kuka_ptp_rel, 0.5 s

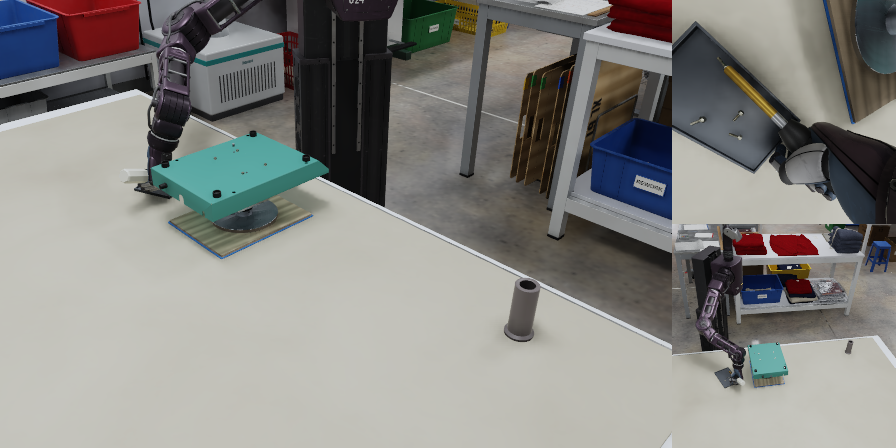R joints -3 60 -9 78 38 -70 -47, 306 -573 27, -39 -73 -57, 55 31 -77, 0, tips 29 53 86, 17 31 58, 5 30 58, -8 26 55, -18 25 53. Torso joints 709. Base. Camera 1664 -489 705, -83 22 -51, 25 97 1

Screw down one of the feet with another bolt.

PTP_REL {A1 -4.18, A2 0.82, A3 1.31, A4 4.30, A5 -0.43, A6 -0.44, A7 3.60}
